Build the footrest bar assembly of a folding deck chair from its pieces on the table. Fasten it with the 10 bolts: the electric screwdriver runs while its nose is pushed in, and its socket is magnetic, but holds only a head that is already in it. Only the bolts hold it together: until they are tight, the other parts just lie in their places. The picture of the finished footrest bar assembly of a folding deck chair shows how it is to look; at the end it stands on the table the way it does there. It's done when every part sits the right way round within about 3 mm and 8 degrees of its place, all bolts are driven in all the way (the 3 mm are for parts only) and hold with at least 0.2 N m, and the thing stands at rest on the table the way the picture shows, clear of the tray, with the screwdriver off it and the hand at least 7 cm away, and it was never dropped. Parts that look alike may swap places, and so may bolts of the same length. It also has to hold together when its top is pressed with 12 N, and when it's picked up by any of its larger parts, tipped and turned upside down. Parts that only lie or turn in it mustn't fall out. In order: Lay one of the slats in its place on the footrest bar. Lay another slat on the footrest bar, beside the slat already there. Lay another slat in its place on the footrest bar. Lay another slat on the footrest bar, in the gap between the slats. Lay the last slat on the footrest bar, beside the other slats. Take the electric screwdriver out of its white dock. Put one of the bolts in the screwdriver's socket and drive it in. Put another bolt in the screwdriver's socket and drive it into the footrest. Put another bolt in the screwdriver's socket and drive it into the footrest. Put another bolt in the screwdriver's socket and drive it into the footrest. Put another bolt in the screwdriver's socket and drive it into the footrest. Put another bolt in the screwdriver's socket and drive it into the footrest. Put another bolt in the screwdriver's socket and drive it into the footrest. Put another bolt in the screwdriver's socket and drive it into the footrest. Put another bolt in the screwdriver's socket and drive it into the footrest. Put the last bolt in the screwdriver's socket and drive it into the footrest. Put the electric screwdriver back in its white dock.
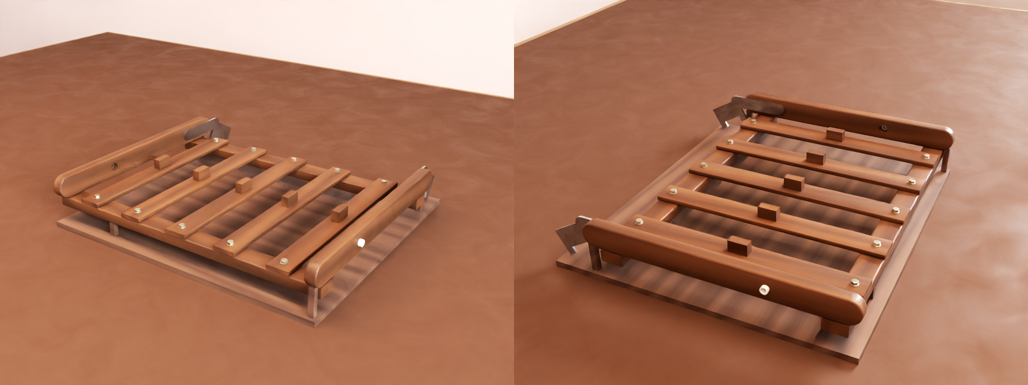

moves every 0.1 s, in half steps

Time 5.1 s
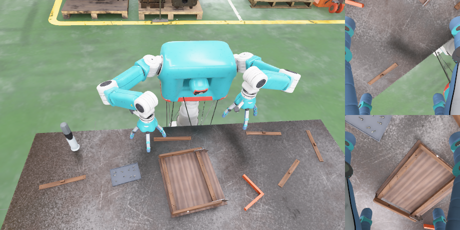C549 R482709396500600500600500509126t500427623i572500623m500572623r428500623e435686442 L585691417500600500400500490126t500573623i573500623m500427623r427500623e640668451

R500496503 L500498503
hold
hold
hold
hold
hold
hold
hold
hold
hold
hold
hold
hold
hold
R501498502
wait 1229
Ri505500498r495500498
Ri512500494r488500494
Ri517500491r483500491
Ri512500493r488500493
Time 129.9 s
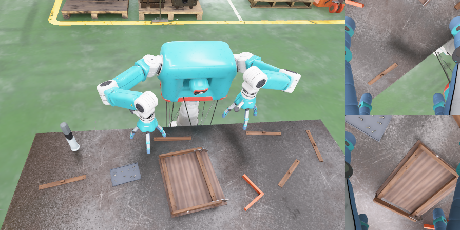C549 R482709396500600500600500509126t500427623i585500617m500572623r415500617e435686442 L585691417500600500400500490126t500573623i573500623m500427623r427500623e640668451

Ri511500492r489500492
Ri507500494r493500494
Ri508500494r492500494
hold
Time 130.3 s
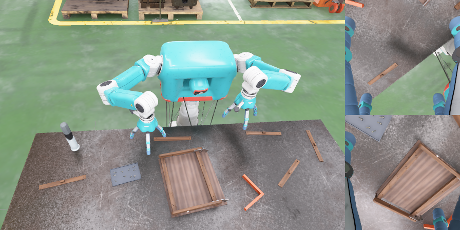C549 R482709396500600500600500509126t500427623i594500610m500572623r406500610e435686442 L585691417500600500400500490126t500573623i573500623m500427623r427500623e640668451

hold
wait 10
R500494503
R500490503e500490503
R498484501500502500500
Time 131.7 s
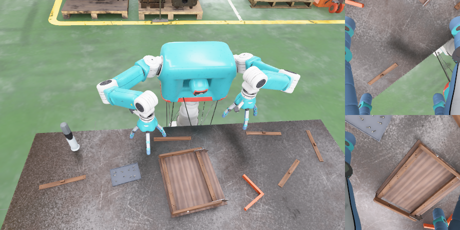C549 R482708397500600500600500509126t500427623i596500608m500572623r404500608e435685442 L585691417500600500400500490126t500573623i573500623m500427623r427500623e640668451

R496478501500506500500e498480504
R488480501500512500500t500509500m500492500e491474511
R478496503500524500500t500512500m500488500e481478518
R467522501500536500500t500511500m500489500e471486525
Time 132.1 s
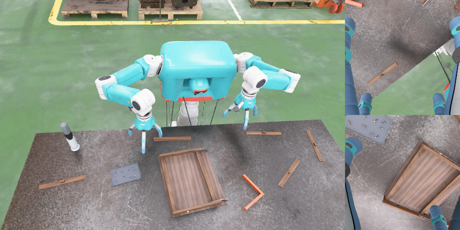C549 R479706396500600500600500495113t500437624i596500608m500563624r404500608e433681444 L585691417500600500400500490126t500573623i573500623m500427623r427500623e640668451

R457544498498546501500t500508499m500490499e462484534
R452560502500554500500t500507500m500490500e459494536 L500494503
R451568503499556498500t500506500m500489500
R448576500499554498500t500506500m500488500
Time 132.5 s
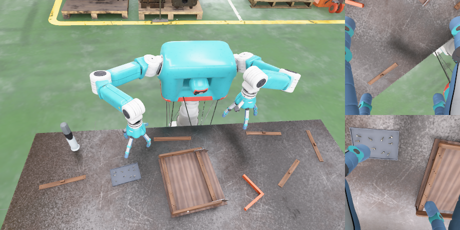C549 R468721396500600499590500456093t500445623i596500608m500551623r404500608e425680451 L585691417500600500400500490126t500573623i573500623m500427623r427500623e640668451

R449582497500552500500t500506500m500489499
R453582496500548500500t500507500m500489495
R459582497500546500500t500507500m500488491
R460584499500544500500t500508499m500487489
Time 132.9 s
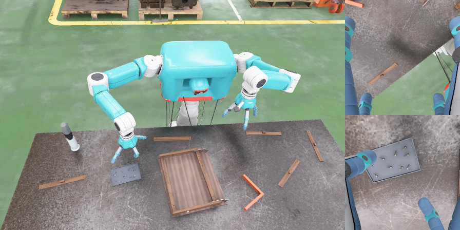C549 R458740395500600500568500427069t500454623i596500608m500536617r404500608e419687455 L585691417500600500400500490126t500573623i573500623m500427623r427500623e640668451

R461588500500542500500t500508497m500488492
R464588501498540501500t500509494m500489496
R467588501498538501500t500510491m500490498
R474584501499534498500t500512491m500487500
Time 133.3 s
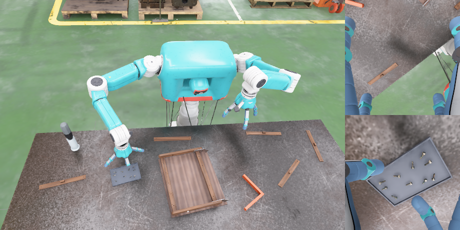C549 R451760394499600500543500410044t500466616i596500608m500523611r404500608e416695457 L585691417500600500400500490126t500573623i573500623m500427623r427500623e640668451

R481578501499528498500t500510494m500488500
R487562502500518500500t500508497m500489500
R490544502500510500500t500506499m500494499
R495528503500506500500t500505499m500496499
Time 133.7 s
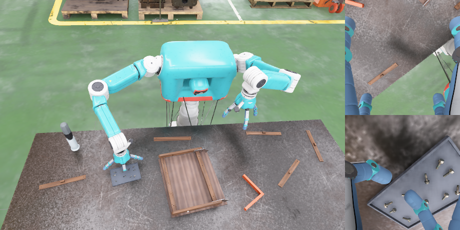C549 R448773394500600500531500405023t500476611i596500608m500512611r404500608e416701457 L585691416500600500400500490126t500573623i573500623m500427623r427500623e640668451

R498516504t500505500
R500506503t500512500m500499500
Rt500503499i499500501m500496498r501500501
Rt500505496i496500503m500490494r504500503
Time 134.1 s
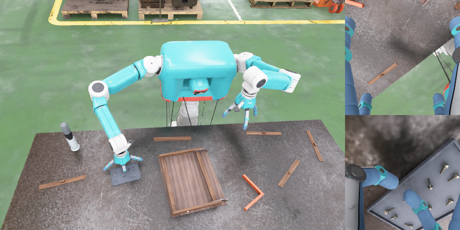C549 R448775395500600500531500405013t500484611i596500609m500510610r404500609e416702457 L585691416500600500400500490126t500573623i573500623m500427623r427500623e640668451

Rt500507493i495500504m500486489r505500504
Rt500509494i495500504m500488490r505500504
Rt500506497i495500504m500493495r505500504
Rt500502501i495500504m500499501r505500504
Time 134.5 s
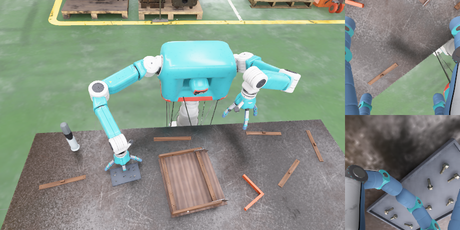C549 R448775395500600500531500405000t500490606i590500614m500500604r410500614e416702457 L585691416500600500400500490126t500573623i573500623m500427623r427500623e640668451

Rt500501501i494500504m500501501r506500504
Rt500499504i507500494m500511507r493500494
Rt500499504
hold
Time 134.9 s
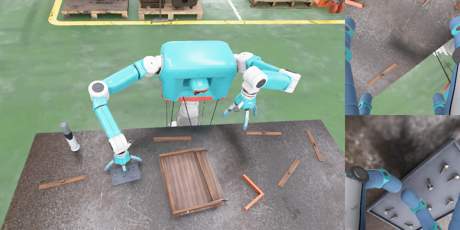C549 R448775394500600500531500405007t500489610i594500610m500509610r406500610e416702457 L585691416500600500400500490126t500573623i573500623m500427623r427500623e640668451

hold
hold
hold
hold
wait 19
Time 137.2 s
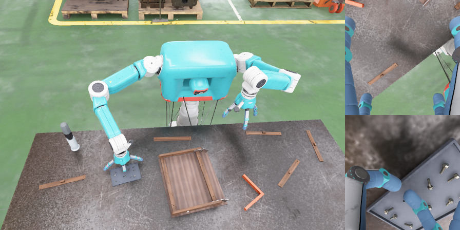C549 R448775394500600500531500405009t500489611i596500608m500511611r404500608e416702457 L585691416500600500400500490126t500573623i573500623m500427623r427500623e640668451

hold
hold
hold
hold
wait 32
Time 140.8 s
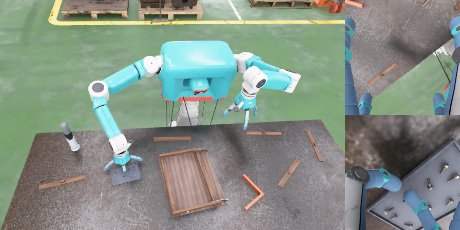C549 R448775394500600500531500405009t500489611i596500608m500511611r404500608e416702457 L585691416500600500400500490126t500573623i573500623m500427623r427500623e640668451

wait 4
R498500501
R498504501
R498508501
R498508501498500501500
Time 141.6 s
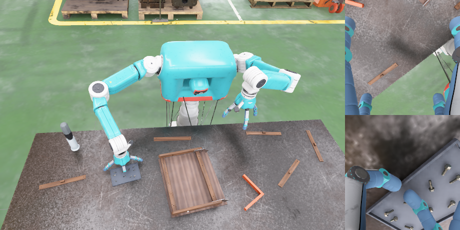C549 R447776394500600500531500405009t500489611i596500608m500511611r404500608e417703457 L585691416500600500400500490126t500573623i573500623m500427623r427500623e640668451

R501506502
R501504502
R500504503
hold
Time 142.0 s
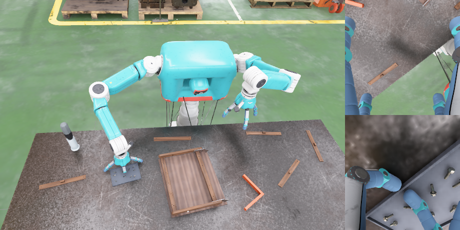C549 R447778394499600499531500405009t500489611i596500608m500511611r404500608e417704457 L585691416500600500400500490126t500573623i573500623m500427623r427500623e640668451

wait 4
Rm500501501
hold
hold
hold
Rm500501502
hold
R501496502t500503500m500498501
Rt500505500m500495501
Rt500505500m500495500
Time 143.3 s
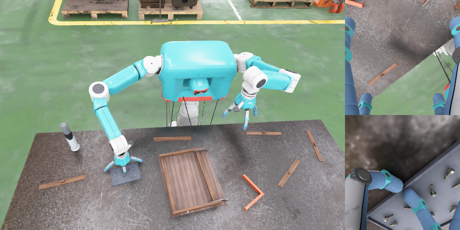C549 R448778394499600499531500405003t500492611i596500608m500508611r404500608e417704457 L585691416500600500400500490126t500573623i573500623m500427623r427500623e640668451

Rt500505500m500495500
Rt500502499m500498499
Rt500503497i498500502m500495496r502500502
R500496503i497500503r503500503
R497496507t500504497i496500503m500494496r504500503
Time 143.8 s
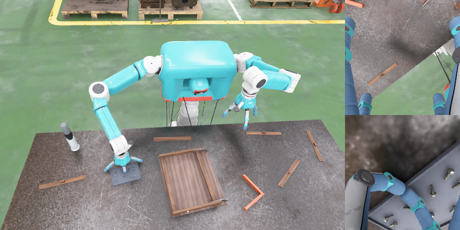C549 R448778395499600499531500405000t500495610i594500610m500506611r406500610e417704457 L585691416500600500400500490126t500573623i573500623m500427623r427500623e640668451

R498496514t500503498i495500504r505500504
R493498522m500492495
R489500530i496500503m500490493r504500503
R485500538t500502499i496500503r504500503
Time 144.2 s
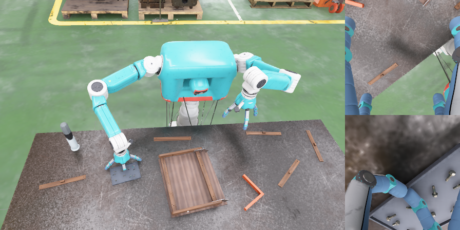C549 R447777398500600498531499405000t500497609i590500614m500510613r410500614e415703460 L585691416500600500400500490126t500573623i573500623m500427623r427500623e640668451

R482502544503500500500t500502499i496500503m500487492r504500503
R486500539t500503498i496500502m500489492r504500502e483482524
R489500537i497500502m500488492r503500502
R488500538t500503498i497500502m500488491r503500502
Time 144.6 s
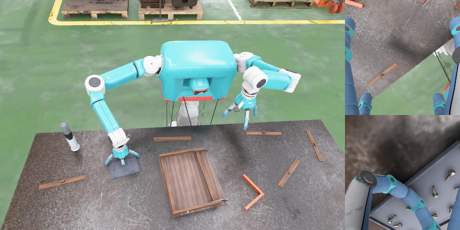C549 R444777405500600499531499405000t500498608i585500617m500507612r415500617e411699465 L585691416500600500400500490126t500573623i573500623m500427623r427500623e640668451

R486502539t500504497i498500502m500487490r502500502
R487502541i497500502m500486490r503500502
R490500541t500505496m500485489
R489500540m500485488
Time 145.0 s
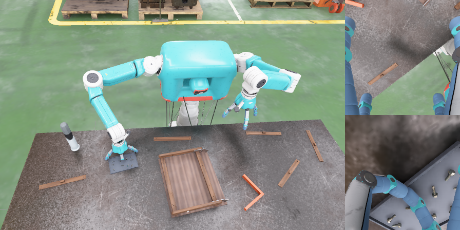C549 R442777412500600499531499405000t500498609i585500617m500507612r417500619e408697470 L585691416500600500400500490126t500573623i573500623m500427623r427500623e640668451

R488498538t500506495i497500502m500484487r502500501
R488498535i496500502m500483486r503500501
R490500531t500507494i496500502r504500502
R491500526i496500502m500482485r505500502
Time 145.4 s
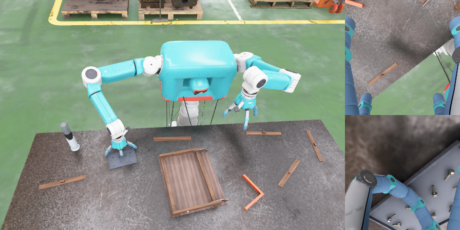C549 R440777418500600499531499405000t500498609i583500618m500507612r418500619e405694475 L585691416500600500400500490126t500573623i573500623m500427623r427500623e640668451

R491502519i494500503r506500503
R494502512
Rt500508494i494500503
hold
Ri494500503
Rt500508493
Ri494500503
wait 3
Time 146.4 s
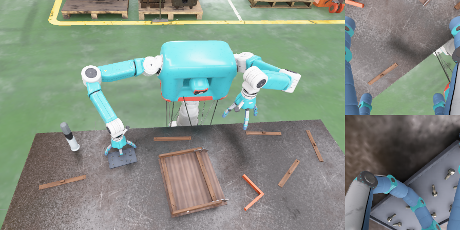C549 R440777419500600499531499405000t500498609i581500619m500507612r419500619e405693476 L585691416500600500400500490126t500573623i573500623m500427623r427500623e641668451

R498504504
R499504498i496500502r504500502
R500504497t500505495i498500501m500485488r501500501
Rt500498499i506500496m500495495r496500498
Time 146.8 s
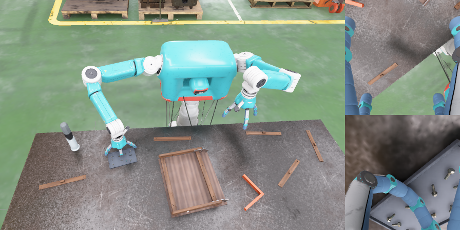C549 R440777418500600500531500405000t500497610i582500618m500506611r419500619e405694475 L585691417500600499400500490126t500573623i573500623m500427623r427500623e641668451

Rt500492501i512500492m500504499r492500495
Rt500492502i513500491m500506500
Rr493500495
Rt500495503i505500496r489500492
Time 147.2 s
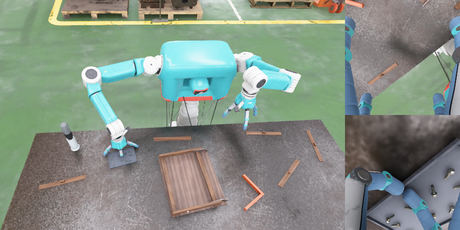C549 R440778418500600499531500405005t500492609i595500610m500510611r411500614e405694475 L585691417500600500400500490126t500573623i573500623m500427623r427500623e641668451

Rt500495503r492500494
R498498501
R498490501t500499500
R500482503t500501500
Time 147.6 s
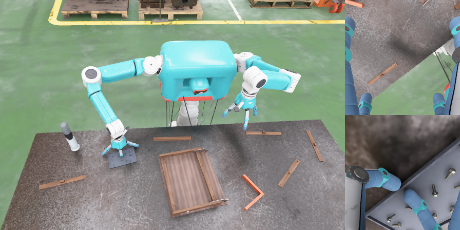C549 R440777418500600500531500405010t500488611i597500608m500511611r404500608e405694475 L585691416500600500400500490126t500573623i573500623m500427623r427500623e641668451

R501470502
R503460500
R503464500
R498474501
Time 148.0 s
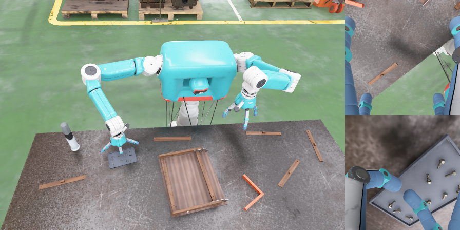C549 R440771418499600500531500405009t500489611i597500608m500511611r404500608e405691476 L585691417500600500400500490126t500573623i573500623m500427623r427500623e641668451

R498484501
hold
hold
hold
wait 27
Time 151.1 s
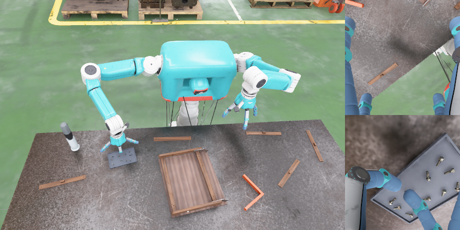C549 R440770418500600500531500405009t500489611i597500608m500511611r404500608e405690477 L585691417500600500400500490126t500573623i573500623m500427623r427500623e641668451

hold
hold
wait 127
Li503500499r497500499
Li511500495r489500495
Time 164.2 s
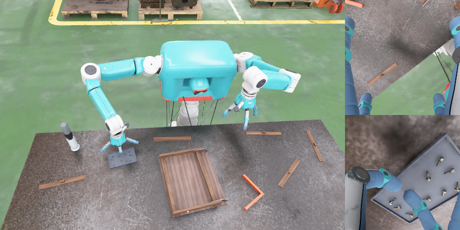C549 R440770418500600500531500405009t500489611i597500608m500511611r404500608e405690477 L585691417500600500400500490126t500573623i574500623m500427623r426500623e641668451

Li514500492r486500492
Li518500488r482500488
hold
Li510500493r490500493
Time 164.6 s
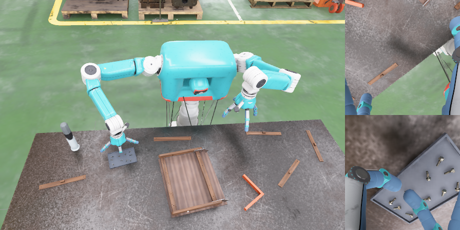C549 R440770418500600500531500405009t500489611i597500608m500511611r404500608e405690477 L585691417500600500400500490126t500573623i592500612m500427623r408500612e641668451

hold
Li503500498r497500498
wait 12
L500490503
L500482503e497484507
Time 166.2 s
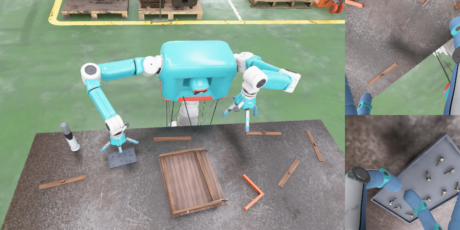C549 R440770418500600500531500405009t500489611i597500608m500511611r404500608e405690477 L585690417500600500400500490126t500573623i596500609m500427623r404500609e640667452

L507476503500498500500
L518474505500494500500t500495500m500505500e510476515
L537480508500490500500t500488500m500512500e532474524
L558492510500486500500t500488500m500512500e553478534
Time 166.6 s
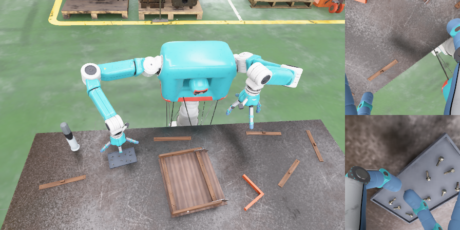C549 R440769418500600500531500405009t500489611i597500608m500511611r404500608e405691477 L589686417500600500401500486121t500567624i596500609m500433624r404500609e643662455

L575508513498480501500t500490500m500511500e569478547
L586524515500474500500t500493500m500511500e575478558
L591530515500472500500t500495500m500511500e570482561
L588534511500474500500t500495500m500511500
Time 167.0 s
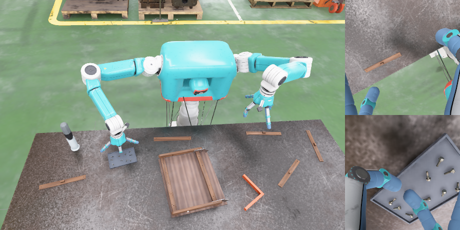C549 R440770418500600500531500405009t500489611i597500608m500511611r404500608e405691477 L607691420500600499405500469096t500556624i596500609m500447624r404500609e659658467

L588536511500474500500t500495500m500511500
L588538511500472500500t500493500m500511500
L588536511500472500500t500492500m500512500e553518548
L586538511500474500500t500492500m500512500
